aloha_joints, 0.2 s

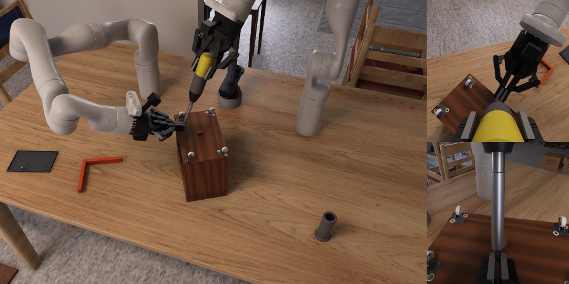R joints -23 72 -75 78 3 76 95, 440 -39 235, -58 69 -43, 77 64 0, 2. L joints -4 -8 -43 102 -3 48 158, 385 30 419, 48 -34 -81, -35 -92 18, 37. Camera 1150 309 967, -67 -22 -71, -32 95 1
[-0.070, -0.147, -0.754, 1.782, -0.052, 0.838, 2.760, 0.43, -0.398, 1.262, -1.303, 1.357, 0.054, 1.327, 1.659, 0.02]

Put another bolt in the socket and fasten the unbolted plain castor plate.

[-0.068, -0.153, -0.747, 1.785, -0.061, 0.835, 2.767, 0.30, -0.399, 1.256, -1.307, 1.360, 0.050, 1.326, 1.656, 0.00]
